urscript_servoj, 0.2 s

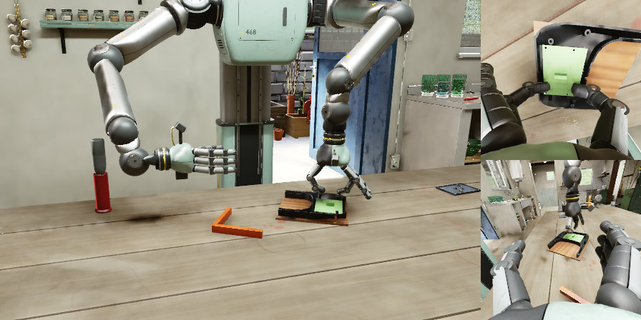R joints 34 59 -70 73 -38 73 105, 441 -228 938, 0 100 0, 100 0 0, 120, tips 0 -70 145, 23 68 147, 0 68 147, -23 68 147. L joints 84 13 -124 87 -53 -5 -135, 501 67 818, 3 -2 -100, -49 -87 0, 31, tips 0 25 129, 23 -100 131, 0 -24 130, -23 -100 131. Torso joints 831. Base. Camera 1482 -482 1211, -93 27 -26, 28 96 0
servoj([0.5978, 1.0216, -1.2196, 1.2820, -0.6627, 1.2758, 1.8250]) # right
rq_move(12) # right
set_thumb([0.000, -0.070, 0.145]) # right
set_index([0.023, 0.068, 0.147]) # right
set_middle([0.000, 0.068, 0.147]) # right
set_ring([-0.023, 0.068, 0.147]) # right
servoj([1.4731, 0.2302, -2.1664, 1.5141, -0.9200, -0.0920, -2.3634]) # left
rq_move(193) # left
set_thumb([0.000, 0.025, 0.129]) # left
set_index([0.023, -0.100, 0.131]) # left
set_middle([0.000, -0.024, 0.130]) # left
set_ring([-0.023, -0.100, 0.131]) # left
set_torso([0.831])
set_base([0.000, 0.000, 0.0000])

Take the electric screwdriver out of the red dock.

servoj([0.5996, 1.0211, -1.2214, 1.2809, -0.6630, 1.2763, 1.8242]) # right
rq_move(13) # right
servoj([1.4933, 0.2371, -2.1568, 1.5379, -0.9381, -0.0846, -2.3506]) # left
rq_move(183) # left
set_thumb([0.000, 0.028, 0.129]) # left
set_index([0.023, -0.102, 0.129]) # left
set_middle([0.000, -0.026, 0.130]) # left
set_ring([-0.023, -0.102, 0.130]) # left
